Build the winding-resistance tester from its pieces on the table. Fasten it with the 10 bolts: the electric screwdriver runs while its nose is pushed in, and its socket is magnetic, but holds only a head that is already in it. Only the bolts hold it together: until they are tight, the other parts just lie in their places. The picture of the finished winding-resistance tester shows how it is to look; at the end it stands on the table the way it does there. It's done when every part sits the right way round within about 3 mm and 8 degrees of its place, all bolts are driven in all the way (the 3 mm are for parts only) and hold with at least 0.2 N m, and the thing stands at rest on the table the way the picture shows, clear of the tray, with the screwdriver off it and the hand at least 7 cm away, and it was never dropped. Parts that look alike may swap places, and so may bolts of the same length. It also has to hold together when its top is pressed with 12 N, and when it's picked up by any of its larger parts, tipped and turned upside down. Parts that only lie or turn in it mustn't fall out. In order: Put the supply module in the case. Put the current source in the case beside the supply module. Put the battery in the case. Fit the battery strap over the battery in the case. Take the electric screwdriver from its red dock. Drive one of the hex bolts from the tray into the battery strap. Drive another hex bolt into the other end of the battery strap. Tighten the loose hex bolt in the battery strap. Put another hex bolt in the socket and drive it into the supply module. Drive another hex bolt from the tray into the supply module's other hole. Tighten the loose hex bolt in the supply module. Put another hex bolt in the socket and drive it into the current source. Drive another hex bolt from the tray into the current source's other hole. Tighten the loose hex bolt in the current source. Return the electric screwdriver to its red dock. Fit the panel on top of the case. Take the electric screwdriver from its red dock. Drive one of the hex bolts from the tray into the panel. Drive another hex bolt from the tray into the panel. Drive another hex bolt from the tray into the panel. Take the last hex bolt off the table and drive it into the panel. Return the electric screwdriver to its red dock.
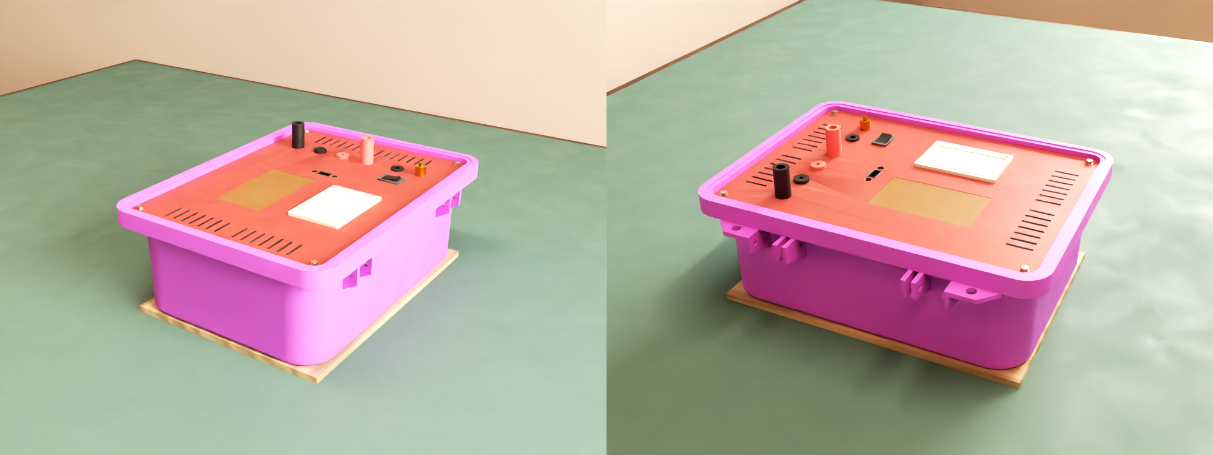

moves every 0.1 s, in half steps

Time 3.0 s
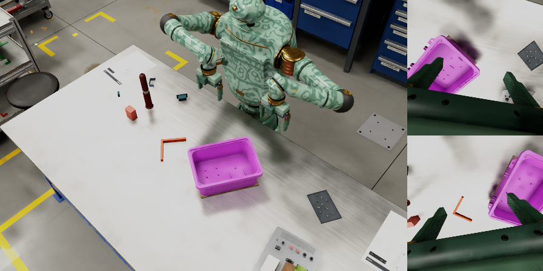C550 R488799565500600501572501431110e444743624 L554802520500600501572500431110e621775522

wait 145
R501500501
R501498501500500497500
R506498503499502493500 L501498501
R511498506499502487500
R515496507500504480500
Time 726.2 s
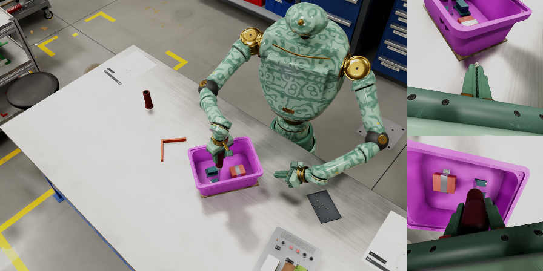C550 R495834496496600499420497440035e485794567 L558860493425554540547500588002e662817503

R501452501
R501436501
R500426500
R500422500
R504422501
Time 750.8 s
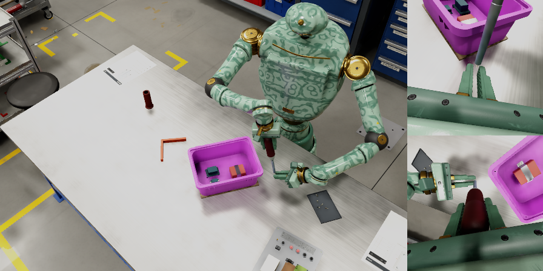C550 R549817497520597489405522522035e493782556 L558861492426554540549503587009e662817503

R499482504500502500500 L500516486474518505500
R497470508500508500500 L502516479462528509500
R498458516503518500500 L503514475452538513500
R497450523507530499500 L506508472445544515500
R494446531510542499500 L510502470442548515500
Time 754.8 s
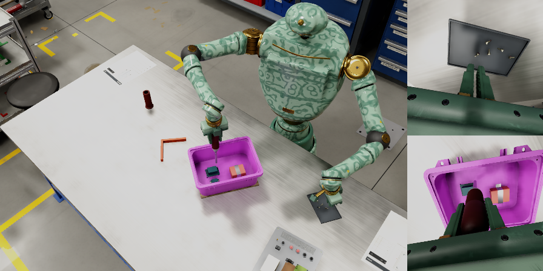C550 R492828518499600501595500530035e468758585 L613867458517598504475500597007e661813500

L504524504
L501516501500504500500
L501508501
hold
hold
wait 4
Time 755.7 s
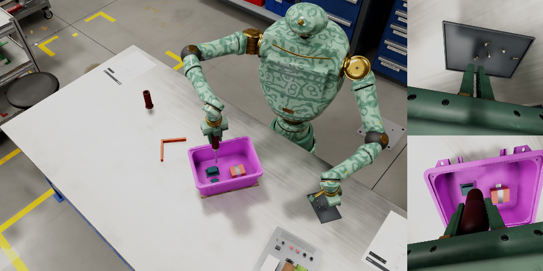C550 R492828518499600501595500530035e468758585 L614871458518598504481500598007e661815501

hold
hold
hold
hold
hold
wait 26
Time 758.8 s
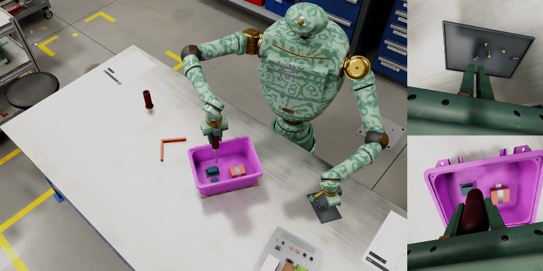C550 R492828518499600501595500530035e468758585 L614871458518598504481500598007e661815501

hold
hold
hold
hold
hold
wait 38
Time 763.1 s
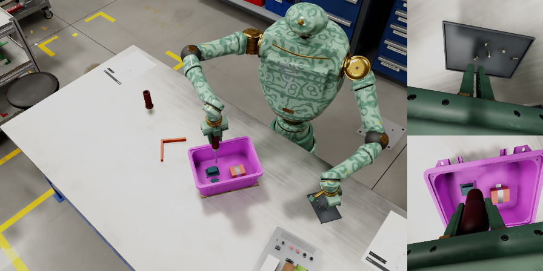C550 R492828518499600501595500530035e468758585 L614871458518598504481500598007e661815501

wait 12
R501498499
R502500493
R503502492
R503502492
R502504493
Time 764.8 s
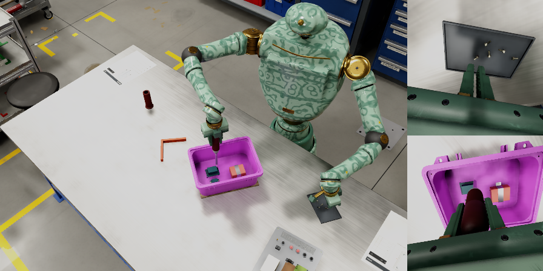C550 R492829516499600501595500530035e469759583 L614871458518598504481500598007e661815501

R501504496
R501504499
R500502500
R500502500
R500502500
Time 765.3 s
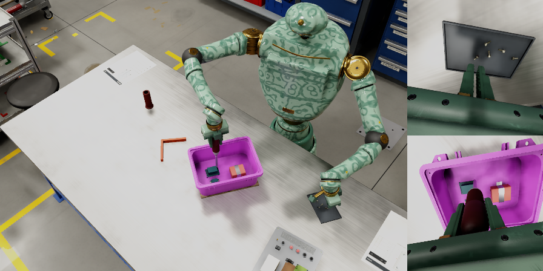C550 R492830515499600501595500530035e470760582 L614871458518598504481500598007e661815501

hold
R501500501
hold
R501500501
hold
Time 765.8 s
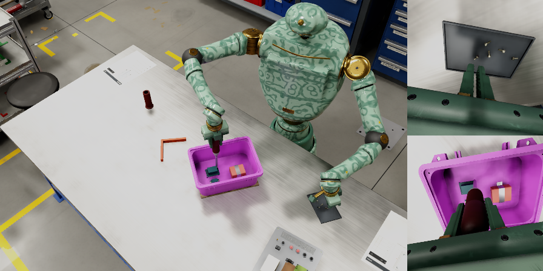C550 R492831515499600501595500530035e470761582 L614871458518598504481500598007e661815501

R501498499
R501498499
R499500501
hold
R499500504
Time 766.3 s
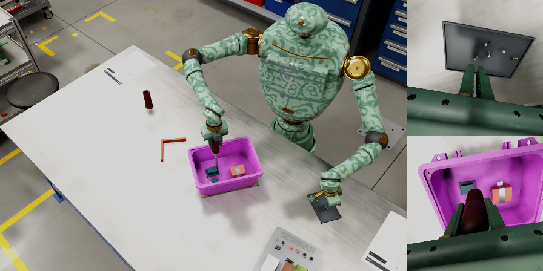C550 R492832515500600501595500530035e470761582 L614871458518598504481500598007e661815501

hold
R500500503
R499500501
R500500500
R501502501
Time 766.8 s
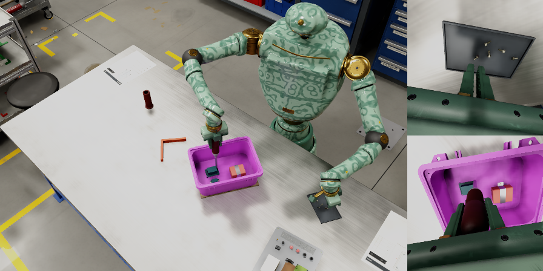C550 R491833515499600501595500530035e469761582 L614871458518598504481500598007e661815501

R501502501
R501496501
hold
hold
hold
hold
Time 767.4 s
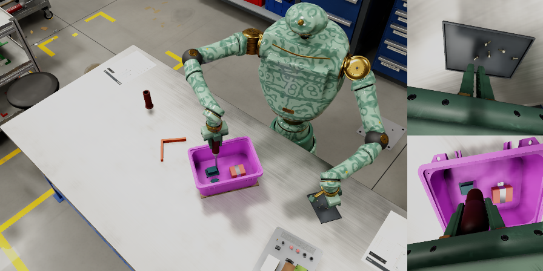C550 R492833515499600501595500530035e469761582 L614871458518598504481500598007e661815501

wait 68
R500498500 L501500501
R499498499 L500504500
R499498499 L500510500
R501498499 L499514501
R504498499 L500518503
